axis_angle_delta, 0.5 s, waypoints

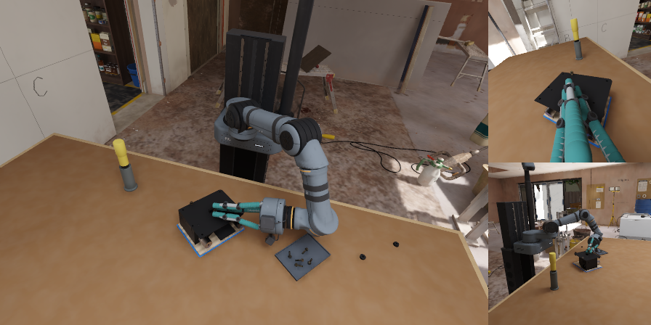R 513 58 101, 2 -98 -19, -87 -11 48, 14. Base. Camera 999 224 704, -76 -16 -63, -26 96 8

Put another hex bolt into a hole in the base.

gripper: 2.9
base: 0.0 0.0 0.0
